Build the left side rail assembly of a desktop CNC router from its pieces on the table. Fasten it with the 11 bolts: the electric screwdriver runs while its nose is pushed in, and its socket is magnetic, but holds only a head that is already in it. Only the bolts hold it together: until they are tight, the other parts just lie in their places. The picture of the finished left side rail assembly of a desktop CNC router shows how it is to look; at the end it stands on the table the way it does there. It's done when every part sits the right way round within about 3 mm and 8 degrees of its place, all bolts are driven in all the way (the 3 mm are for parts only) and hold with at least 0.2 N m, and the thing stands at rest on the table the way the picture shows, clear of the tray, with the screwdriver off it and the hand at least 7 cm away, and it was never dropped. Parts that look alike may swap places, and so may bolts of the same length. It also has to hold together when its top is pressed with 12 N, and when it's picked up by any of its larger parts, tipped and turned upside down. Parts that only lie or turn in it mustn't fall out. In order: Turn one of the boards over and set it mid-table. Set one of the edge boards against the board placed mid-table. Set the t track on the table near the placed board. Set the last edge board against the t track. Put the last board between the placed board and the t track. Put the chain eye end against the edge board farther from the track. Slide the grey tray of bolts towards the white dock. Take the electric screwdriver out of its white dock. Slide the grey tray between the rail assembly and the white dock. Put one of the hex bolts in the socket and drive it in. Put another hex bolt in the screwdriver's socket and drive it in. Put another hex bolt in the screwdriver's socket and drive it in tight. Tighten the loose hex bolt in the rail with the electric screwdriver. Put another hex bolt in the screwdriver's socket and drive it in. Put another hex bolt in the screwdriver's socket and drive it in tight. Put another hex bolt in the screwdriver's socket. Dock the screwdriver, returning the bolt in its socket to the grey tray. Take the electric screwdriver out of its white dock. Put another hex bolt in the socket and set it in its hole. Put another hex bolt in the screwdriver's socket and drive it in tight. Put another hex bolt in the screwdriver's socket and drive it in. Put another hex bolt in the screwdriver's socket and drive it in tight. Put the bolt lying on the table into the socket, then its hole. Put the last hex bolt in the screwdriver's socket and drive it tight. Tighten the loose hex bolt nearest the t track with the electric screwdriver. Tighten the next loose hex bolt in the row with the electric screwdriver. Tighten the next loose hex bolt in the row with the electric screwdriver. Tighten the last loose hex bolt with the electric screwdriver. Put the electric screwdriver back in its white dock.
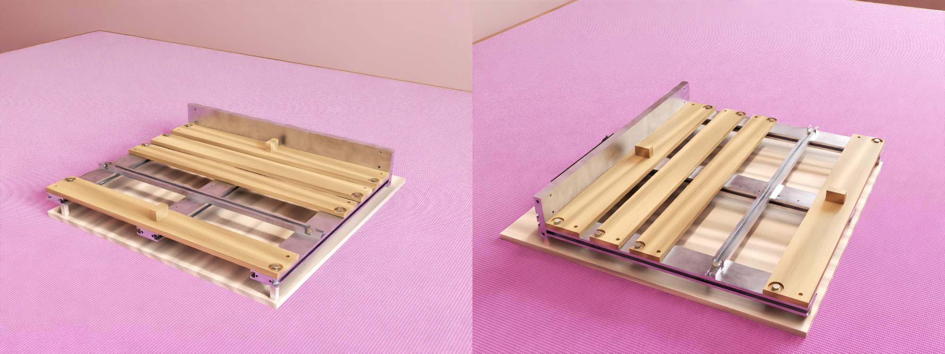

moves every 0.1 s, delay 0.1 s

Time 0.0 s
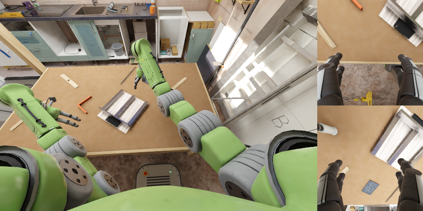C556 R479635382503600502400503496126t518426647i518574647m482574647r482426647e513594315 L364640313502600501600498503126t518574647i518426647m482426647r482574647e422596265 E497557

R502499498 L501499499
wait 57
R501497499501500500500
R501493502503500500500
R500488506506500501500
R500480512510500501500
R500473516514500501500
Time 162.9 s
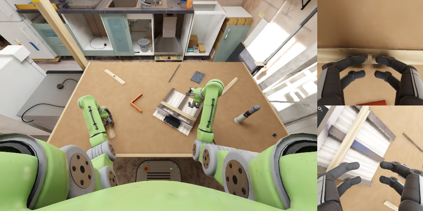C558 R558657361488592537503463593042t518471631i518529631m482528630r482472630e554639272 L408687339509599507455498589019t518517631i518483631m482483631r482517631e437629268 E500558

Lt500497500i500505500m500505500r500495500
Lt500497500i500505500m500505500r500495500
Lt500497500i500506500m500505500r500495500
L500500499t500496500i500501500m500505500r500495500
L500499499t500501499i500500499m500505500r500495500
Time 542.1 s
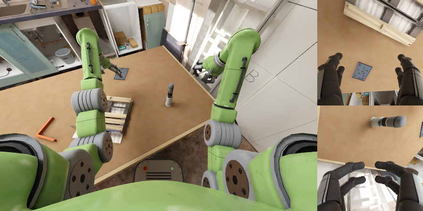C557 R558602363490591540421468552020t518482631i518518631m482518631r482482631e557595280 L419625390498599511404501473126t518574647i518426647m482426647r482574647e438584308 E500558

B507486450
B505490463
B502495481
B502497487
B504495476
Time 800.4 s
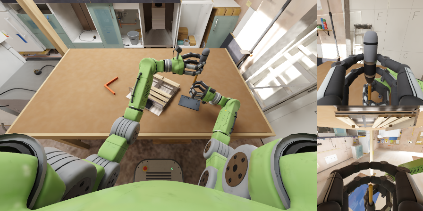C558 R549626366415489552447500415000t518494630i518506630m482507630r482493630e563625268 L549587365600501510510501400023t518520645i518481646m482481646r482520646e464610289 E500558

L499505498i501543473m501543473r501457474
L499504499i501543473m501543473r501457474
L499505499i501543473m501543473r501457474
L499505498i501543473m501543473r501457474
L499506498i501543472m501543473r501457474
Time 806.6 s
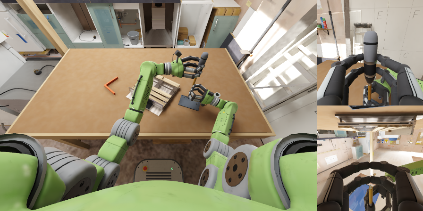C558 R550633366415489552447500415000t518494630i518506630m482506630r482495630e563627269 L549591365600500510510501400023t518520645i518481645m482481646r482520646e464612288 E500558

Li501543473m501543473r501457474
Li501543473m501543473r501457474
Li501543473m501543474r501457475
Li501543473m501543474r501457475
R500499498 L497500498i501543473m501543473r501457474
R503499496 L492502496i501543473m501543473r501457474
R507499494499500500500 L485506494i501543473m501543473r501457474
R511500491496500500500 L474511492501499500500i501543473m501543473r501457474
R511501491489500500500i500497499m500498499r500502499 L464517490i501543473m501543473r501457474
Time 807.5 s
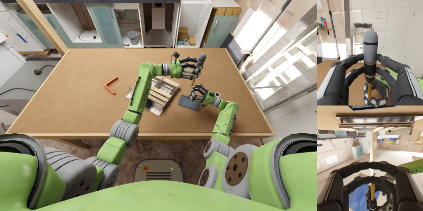C558 R552633364416490553447499415000t518494630i518506630m482506630r482495630e564627268 L546592363599501510510501401023t518520645i518481645m482481646r482520646e462613286 E500558

R506504494478500500500t500496500i500503500m500503500r500496500 L457520489500499499500i501543473m501543474r501457475
R500506497466501500500t500488502i500512501m500512501r500487501e499488498 L454522488500499499500i501543473m501543474r501457475
R494508499457504501500t500485501i500516500m500516501r500483501 L454524487500499499500i501543473m501543473r501457474
R490510501452507501500t500488501m500514501r500486501 L456524486500499499500i501543473m501543473r501457474
R488511502450512500500t500494499i500508500 L457526485500499500500i501543473m501543473r501457474
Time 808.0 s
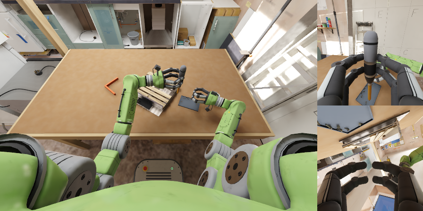C558 R554639363417515554446459427016t518483632i518515631m482515630r482485630e563624266 L524605358599500513513502401023t518520645i518481645m482481646r482520646e453621274 E500558

R488509503450516499500t500498500 L460525486501499500500i501543473m501543474r501457475
R488509502452520499500t500499499e492480504 L467524487i501543473m501543473r501457475
R488509502454524498500 L477523490500500500500i501543473m501543473r501457474e495510489
R488509502457527496500e491480507 L486520492i501543473m501543473r501457474
R487511502458530495500 L493517493i501543473m501543473r501457474e499509495
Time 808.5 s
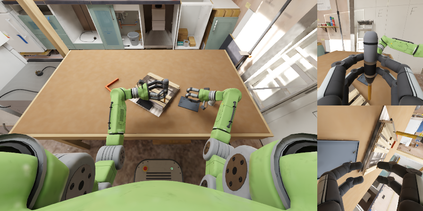C557 R549649364433561543435424506030t518477631i518523630m482523631r482477631e559618268 L505620352599500515515502401023t518520645i518481645m482481646r482520646e448627264 E500558

R487508504461534493500 L497509495i501543473m501543473r501457474
R487512502464537492500e489489515 L499508497i501543473m501543473r501457475
R487508503468540490500e487492518 Li501543473m501543473r501457475
R488508503474536490500 L500500498i501543473m501543473r501457474
R493504501486521493500 Li501543473m501543473r501457474
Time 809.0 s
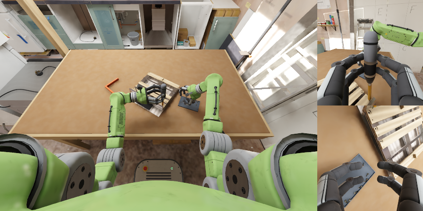C558 R543656365464591521462465585030t518477630i518523630m482523631r482477631e553610275 L503626350599500515515502401023t518520645i518481645m482481646r482520646e448630262 E500558

L500499499i501543473m501543473r501457474
R500499499500501500500 Li501543473m501543473r501457475
R500499499 Li501543473m501543473r501457475
Li501543473m501543473r501457474
Li501543473m501543473r501457474
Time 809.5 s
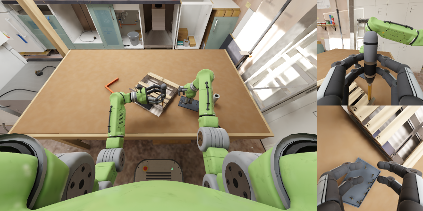C558 R542657365473595515477478595030t518477630i518523630m482523631r482477631e551608278 L503626350599500515515502401023t518520645i518481645m482481646r482520646e448630262 E500558

R497501500497506498500 Li501543473m501543473r501457474
R492506501488523492500 Li501543473m501543473r501457475
R489511502483535487500 Li501543473m501543473r501457475
R489514501485534486500 Li501543473m501543473r501457474
R493513500490525489500 Li501543473m501543473r501457474
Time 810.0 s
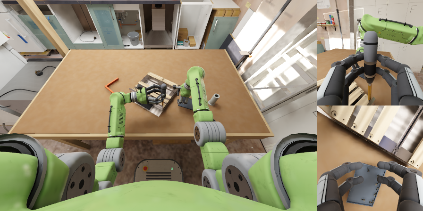C558 R539661365489599504510497599030t518477630i518523630m482523631r482477631e548604283 L503626350599500515515502401023t518520645i518481645m482481646r482520646e448630262 E500558

R497510499495515494500 Li501543473m501543473r501457474
R499506499498507497500 Li501543473m501543473r501457475
Li501543473m501543473r501457475
Li501543473m501543473r501457474
Li501543473m501543473r501457474
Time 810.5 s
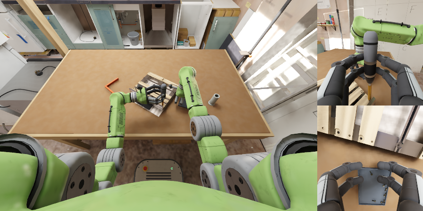C558 R538665365498600498530503595030t518477630i518523630m482523631r482477631e545602288 L503626350599500515515502401023t518520645i518481645m482481646r482520646e448630262 E500558

Li501543473m501543473r501457474
Li501543473m501543473r501457475
Li501543473m501543473r501457475
Li501543473m501543473r501457474
Li501543473m501543473r501457474
Li501543473m501543473r501457474
Li501543473m501543473r501457475
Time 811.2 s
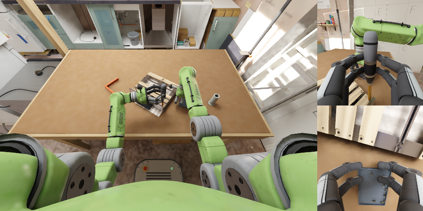C558 R538665365498600498530502595030t518477630i518523630m482523631r482477631e545602288 L503626350599500515515502401023t518520645i518481645m482481646r482520646e448630262 E500558

Li501543473m501543473r501457475
Li501543473m501543473r501457474
Li501543473m501543473r501457474
Li501543473m501543473r501457474
Li501543473m501543473r501457475
Li501543473m501543473r501457475
Li501543473m501543473r501457474
Li501543473m501543473r501457474
Li501543473m501543473r501457474
Li501543473m501543473r501457475
Li501543473m501543473r501457475
Li501543473m501543473r501457474
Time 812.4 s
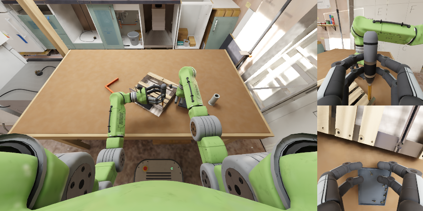C558 R538665365498600498530502595030t518477630i518523630m482523631r482477631e545602288 L503626350599500515515502401023t518520645i518481645m482481646r482520646e448630262 E500558

Li501543473m501543473r501457474
Li501543473m501543473r501457474
Li501543473m501543473r501457475
Li501543473m501543473r501457475
Li501543473m501543473r501457474
Li501543473m501543473r501457474
Li501543473m501543473r501457474
Li501543473m501543473r501457475
Li501543473m501543473r501457475
Li501543473m501543473r501457474
Li501543473m501543473r501457474
Li501543473m501543473r501457474
Li501543473m501543473r501457475
Li501543473m501543473r501457475
Li501543473m501543473r501457474
Li501543473m501543473r501457474
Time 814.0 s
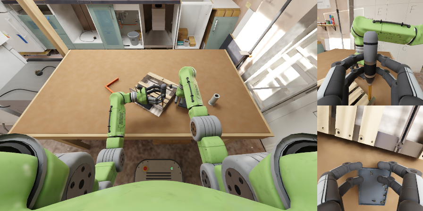C558 R538665365498600498530502595030t518477630i518523630m482523631r482477631e545602288 L503626350599500515515502401023t518520645i518481645m482481646r482520646e448630262 E500558

Li501543473m501543473r501457474
Li501543473m501543473r501457475
Li501543473m501543473r501457475
Li501543473m501543473r501457474
Li501543473m501543473r501457474
Li501543473m501543473r501457474
Li501543473m501543473r501457475
Li501543473m501543473r501457475
Li501543473m501543473r501457474
Li501543473m501543473r501457474
Li501543473m501543473r501457474
Li501543473m501543473r501457475
Li501543473m501543473r501457475
Li501543473m501543473r501457474
Li501543473m501543473r501457474
Li501543473m501543473r501457474
Li501543473m501543473r501457475
Li501543473m501543473r501457475
Li501543473m501543473r501457474
Li501543473m501543473r501457474
Li501543473m501543473r501457474
Li501543473m501543473r501457475
Li501543473m501543473r501457475
Li501543473m501543473r501457475
Li501543473m501543473r501457474
Li501543473m501543473r501457474
Li501543473m501543473r501457475
Li501543473m501543473r501457475
Li501543473m501543473r501457475
Li501543473m501543473r501457475
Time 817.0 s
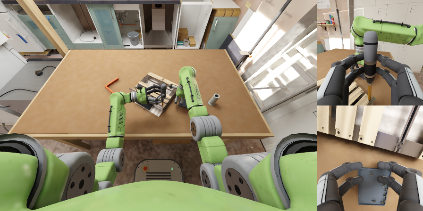C558 R538665365498600498530502595030t518477630i518523630m482523631r482477631e545602288 L503626350599500515515502401023t518520645i518481645m482481646r482520646e448630262 E500558

Li501543473m501543473r501457475
Li501543473m501543473r501457475
Li501543473m501543473r501457475
Li501543473m501543473r501457475
Rt500502500i500499500m500498500r500501500 Li501543473m501543473r501457475
Rt500506500i500493500m500493500r500507500 L502500498i501543473m501543473r501457475
R501500499i500490500m500490500r500510500 L504502497i501543473m501543473r501457475
R501500499500499500500i500495500m500495500r500505500 L504503497i501543473m501543473r501457475
Rt500502500i500495500m500495499r500505499 L501504498i501543473m501543473r501457475
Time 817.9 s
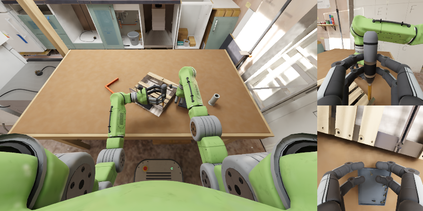C558 R538665365498600498530502595020t518482630i518518631m482518631r482482631e545602288 L504627350599500515515502401023t518520645i518481645m482481646r482520646e448630262 E500558

Rt500502500r500503500 L500503499i501543473m501543473r501457475
Rt500503500m500497500 L500502499i501543473m501543473r501457475
R500501498t500504500 L500501499i501543473m501543473r501457475
R500502498500499500500t500501500i500497499m500497499r500503499 L500501499i501543473m501543473r501457475
R500502499t500502499i500495498m500495498r500505498 L500501499i501543473m501543473r501457475
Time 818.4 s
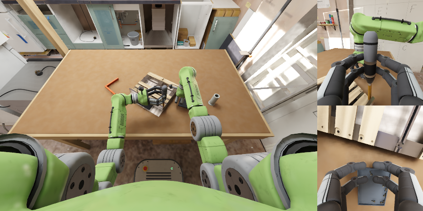C558 R538665365498600498529503596011t518486630i518513631m482513631r482487631e545602288 L505629349599500515515502401023t518520645i518481645m482481646r482520646e449630261 E500558

R500502499500499500500t500501500i500501500m500501500r500499500 L501502499i501543473m501543473r501457475
R500502499500498500500i500502501m500502501r500498501 Li501543473m501543473r501457475
R501502499 Li501543473m501543473r501457475
R501502499500499500500r500499500 L500499499i501543473m501543473r501457475
R500503498500499500500 Li501543473m501543473r501457475
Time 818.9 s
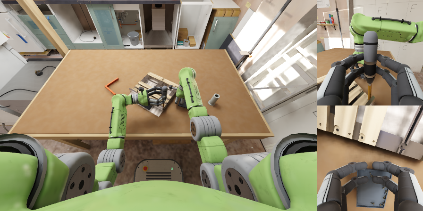C558 R538667365498600498526503596009t518487630i518512631m482512630r482488631e545603288 L505630349599500515515502401023t518520645i518481645m482481646r482520646e449630261 E500558

R499505499 Li501543473m501543473r501457475
R499507499500499500500 Li501543473m501543473r501457475
R499507499 Li501543473m501543473r501457475
R500506499 Li501543473m501543473r501457475
R500503499 Li501543473m501543473r501457475
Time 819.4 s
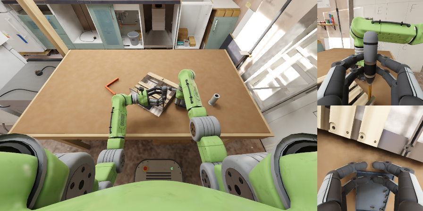C558 R538670365498600497525503597009t518487630i518513631m482512631r482488630e545604288 L505630349599500515515502401023t518520645i518481645m482481646r482520646e449631261 E500558

Li501543473m501543473r501457475
Li501543473m501543473r501457475
Li501543473m501543473r501457475
Li501543473m501543473r501457475
Li501543473m501543473r501457475
Li501543473m501543473r501457475
Li501543473m501543473r501457475
Li501543473m501543473r501457475
Li501543473m501543473r501457475
Li501543473m501543473r501457475
Li501543473m501543473r501457475
Li501543473m501543473r501457475
Li501543473m501543473r502457475
Li501543473m501543473r502457475
Li501543473m501543473r502457475
Li501543473m501543473r502457475
Li501543473m501543473r502457475
Li501543473m501543473r502457475
Li501543473m501543473r502457475
Li501543473m501543473r502457475
Li501543473m501543473r502457475
Li501543473m501543473r502457475
Li501543473m501543473r502457475
Li501543473m501543473r502457475
Li501543473m501543473r502457475
Li501543473m501543473r502457475
Li501543473m501543473r502457475
Li501543473m501543473r502457475
Lt499470484i501543473m501543473r502457475
Li501543473m501543473r502457475
Li501543473m501543473r502457475
Li501543473m501543473r502457475
Li501543473m501543473r501457475
Li501543473m501543473r501457475
Li501543473m501543473r501457475
Li501543473m501543473r501457475
Li501543473m501543473r501457475
Li501543473m501543473r501457475
Rm500500501 Lt501470484i501543473m501543473r501457475
Li501543473m501543473r501457475
Li501543473m501543473r501457475
L499499499i501543473m501543473r501457475
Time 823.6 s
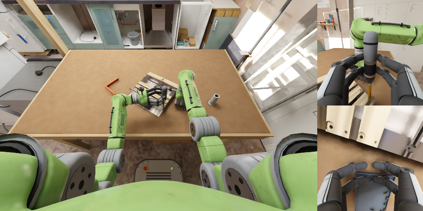C558 R538671365498600497525503597009t518487630i518513631m482512631r482488630e545605288 L505630350599500515515502401023t518520645i518481645m482481646r482520646e449631262 E500558

L499500499i501543473m501543473r501457475
L499502499i501543473m501543473r501457475
L499504498i501543473m501543473r501457475
L500505499i501543473m501543473r501457475
L500506499i501543473m501543473r501457475
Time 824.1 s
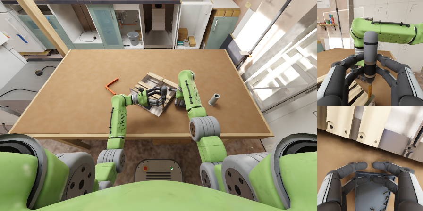C558 R538671365498600497525503597009t518487630i518513631m482512631r482488630e545605288 L504631349599499515515502401023t519520645i518481645m482481646r482520646e448631262 E500558

L500505499i501543473m501543473r501457475
Li501543473m501543473r501457475
Lt499470484i501543473m501543473r501457475
Rm500501500 Li501543474m501543473r501457475
Li501543474m501543473r501457475
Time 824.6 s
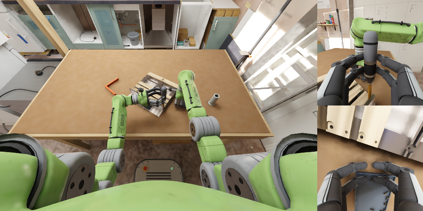C557 R538671365498600497525503597009t518487630i518513631m482512631r482488630e545605289 L504631350599499515515503401023t518520645i518481645m482481646r482520646e448631262 E500558

Li501543473m501543473r501457475
Li501543473m501543473r501457475
Li501543474m501543473r501457475
Li501543474m501543473r501457475
Li501543473m501543473r501457475
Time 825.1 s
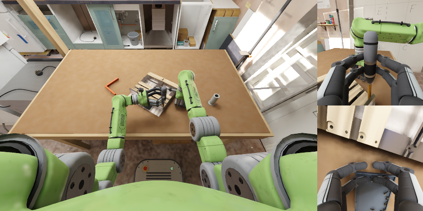C557 R538671365498600497525503597009t518487630i518513631m482513630r482488630e545605289 L504631350599499515515502401023t518520645i518481645m482481646r482520646e448631262 E500558

Li501543473m501543473r501457475
R500500500 Li501543474m501543473r501457475
R500501500 Li501543474m501543473r501457475
Li501543474m501543473r501457475
R500501499t500502500i500498500m500499500r500502500 Li501543474m501543473r501457475
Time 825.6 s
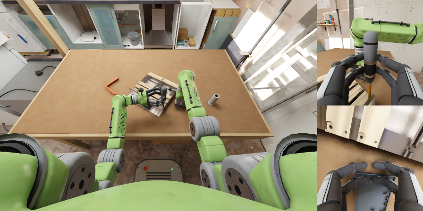C557 R538671365498600497525503597009t518487630i518513631m482512630r482488630e545605289 L504631350599499515515502401023t518520645i518481645m482481646r482520646e448631262 E500558

Rt500505500i500495500m500496500r500504500 Li501543474m501543473r501457475
Ri500495500 Li501543474m501543473r501457475
Rt500504500i500495500m500496501r500504501 Li501543474m501543473r501457475
Rt500504500i500495500m500496501r500504501 Li501543474m501543473r501457475
Rt500504500m500496501r500504501 Li501543474m501543473r501457475
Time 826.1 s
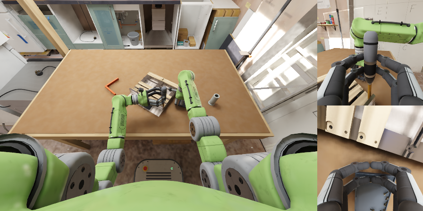C557 R538671365498600497525503597000t518493631i518507631m482508630r482492630e545605289 L504631350599499515515502401023t518520645i518481645m482481646r482520646e448631262 E500558

Rt500501499i500497498m500498499r500502499 Li501543474m501543473r501457475
R500502499i500496497m500498498r500502498 Li501543474m501543473r501457475
Li501543474m501543473r501457475
Li501543474m501543473r501457475
Li501543474m501543473r501457475
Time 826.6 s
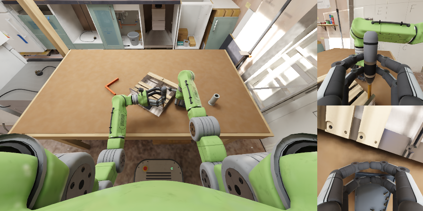C557 R538671365499600497525503597000t518493630i518506631m482507630r482493630e545605289 L504631350599499515515502401023t518520645i518481645m482481646r482520646e448631262 E500558

Li501543474m501543473r501457475
Li501543474m501543473r501457475
Li501543474m501543473r501457475
Lm501543473r501457475
Lm501543473r501457475
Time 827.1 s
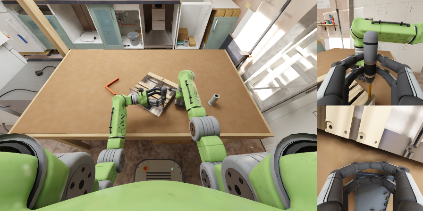C557 R538671365498600497525503597000t518493630i518506631m482507630r482493630e545605289 L504631350599499515515503401023t518520645i518481645m482481646r482520646e448631262 E500558

Lm501543473r501457475
Re500488501 Lr501457475
Lt500470484e500501499
Re500496500
R500499499 L500505498499500500500
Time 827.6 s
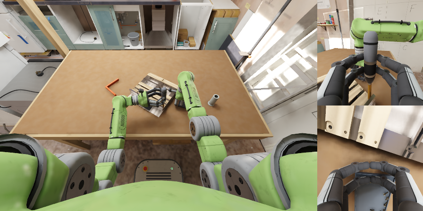C557 R538672365498600498525503597000t518493630i518506631m482507629r482493629e545603289 L504632350599499515515503401023t518520645i518481645m482481646r482520646e448630262 E500558

R500497499
hold
hold
hold
hold
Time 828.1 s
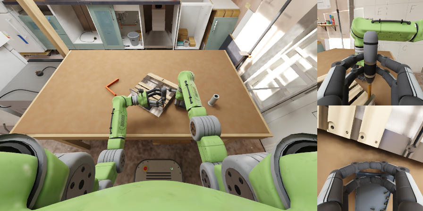C557 R538672365498600497525503597000t518493630i518506631m482507630r482493630e545603289 L504633350599498515515502401023t518520645i518481645m482481646r482520646e448632262 E500558

L501504499
hold
hold
R500497500t500504498i500494497m500495498r500505498
R501493500t500506496i500490494m500491495r500509495
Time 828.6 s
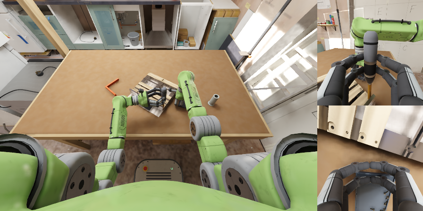C557 R538672365498600497525503597000t518493630i518506631m482507630r482493630e545603289 L504633350599498515515502401023t518520645i518481645m482481646r482520646e448632262 E500558

R501490500t500507495i500488492m500489493r500511493
R500490499
R500493499m500489493r500511493
hold
hold
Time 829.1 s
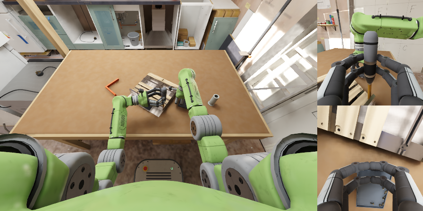C557 R538668365498600497525503597000t518494630i518505630m482507630r482493630e545601289 L504633350599498515515502401023t518520645i518481645m482481646r482520646e448632262 E500558

R500499500
hold
hold
hold
hold
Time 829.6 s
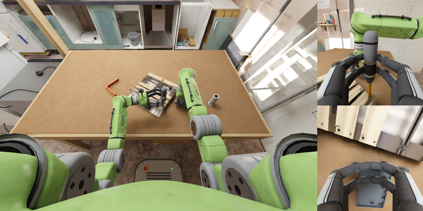C557 R538668365498600497525503597000t518494630i518505630m482507630r482493630e545601289 L504633350599499515515502401023t518520645i518481645m482481646r482520646e448632262 E500558

hold
hold
Lt501470484
hold
hold
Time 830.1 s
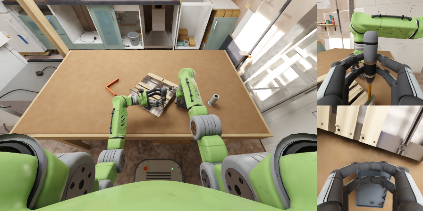C557 R538668365498600497525503597000t518494630i518505630m482507630r482493630e545601289 L504633350599499515515502401023t519520645i518481645m482481646r482520646e448632262 E500558

hold
hold
hold
hold
hold
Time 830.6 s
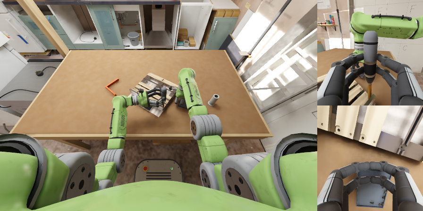C557 R538668365498600497525503597000t518494630i518505630m482507630r482493630e545601289 L504633350599499515515502401023t519520645i518481645m482481646r482520646e448632262 E500558

hold
hold
hold
hold
Lt499470484
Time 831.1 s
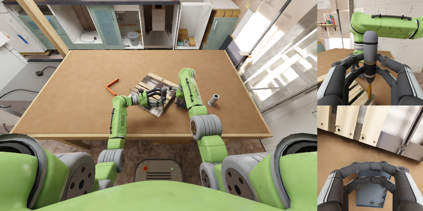C558 R538668365498600497525503597000t518494630i518505630m482507630r482493630e545601289 L504633350599498515515502401023t519520645i518481645m482481646r482520646e448632262 E500558

hold
hold
hold
hold
hold
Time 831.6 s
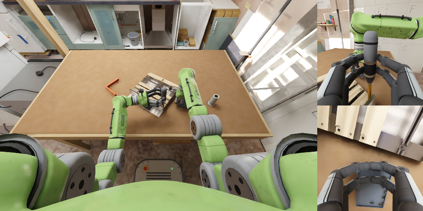C557 R538668365498600497525503597000t518494630i518505630m482507630r482493630e545601289 L504633350599498515515502401023t518520645i518481645m482481646r482520646e448632262 E500558

hold
hold
hold
hold
hold
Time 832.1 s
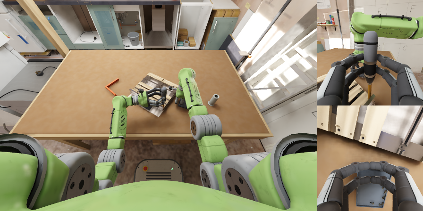C557 R538668365498600497525503597000t518494630i518505630m482507630r482493630e545601289 L504633350599498515515502401023t518520645i518481645m482481646r482520646e448632262 E500558

hold
hold
hold
hold
hold
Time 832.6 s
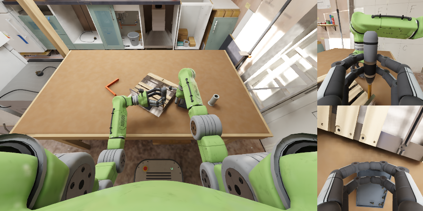C557 R538668365498600497525503597000t518494630i518505630m482507630r482493630e545601289 L504633350599498515515502401023t518520645i518481645m482481646r482520646e448632262 E500558

hold
hold
hold
hold
hold
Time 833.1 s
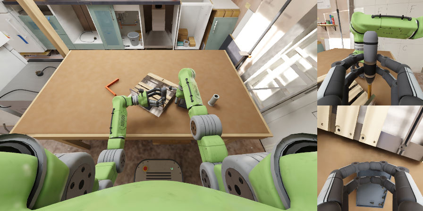C557 R538668365498600497525503597000t518494630i518505630m482507630r482493630e545601289 L504633350599498515515502401023t518520645i518481645m482481646r482520646e448632262 E500558

hold
hold
hold
hold
hold
